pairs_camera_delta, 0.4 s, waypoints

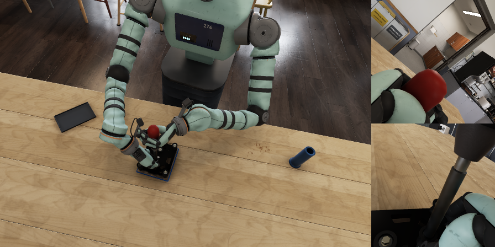R -112 140 795, 30 30 91, 56 72 -42, 4, tips 13 28 104, 13 51 105, 6 38 53. L -140 28 630, -98 -19 -8, 13 -88 45, 0, tips 13 -48 96, 16 -30 99, 4 -31 98. Base. Camera 1554, 7 -54 -84

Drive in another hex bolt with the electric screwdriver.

R: position x=+0 y=+1 z=+0 grip=-4 thumb thumb_x=+1 thumb_y=+10 thumb_z=-3 index index_x=+1 index_y=-8 index_z=-3 middle middle_x=+0 middle_y=+0 middle_z=+0 | L: position x=+0 y=+3 z=+3 rotation rx=+0.1 ry=-0.2 rz=+0.2 thumb thumb_x=+9 thumb_y=-17 thumb_z=-12 index index_x=-2 index_y=+14 index_z=-10 middle middle_x=+0 middle_y=+0 middle_z=+0 | base forward=+0 left=+0 turn_left=+0.0
